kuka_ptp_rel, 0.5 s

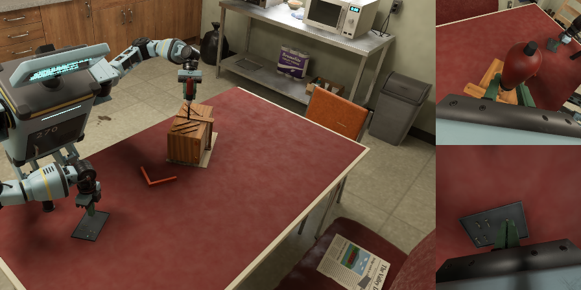R joints 103 28 -85 106 73 -91 47, 470 -89 32, 3 -1 -100, -50 86 -2, 2. L joints 95 113 -53 105 138 -68 -50, 390 511 312, 53 -50 -69, -69 -73 0, 33. Torso joints 361. Base. Camera 1482 -586 1174, -51 63 -59, 73 68 8

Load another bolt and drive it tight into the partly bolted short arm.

R: PTP_REL {A1 8.40, A2 -7.87, A3 -7.39, A4 0.82, A5 -18.88, A6 5.00, A7 -21.24}
R: GRIP(0.3)
L: PTP_REL {A1 0.30, A2 0.55, A3 -0.45, A4 -0.01, A5 0.37, A6 -0.26, A7 -0.55}
L: GRIP(22.6)
